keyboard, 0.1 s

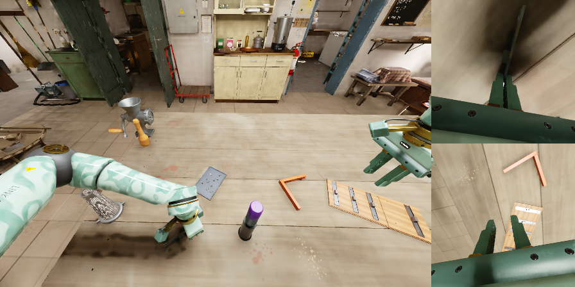R 406 306 210, 0 100 0, 2 0 100, 28. L -85 567 172, 0 100 0, -53 0 85, 3. Base. Camera 1339, 0 68 73, 100 0 0

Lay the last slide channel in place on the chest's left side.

R> a1 L> r1 x3
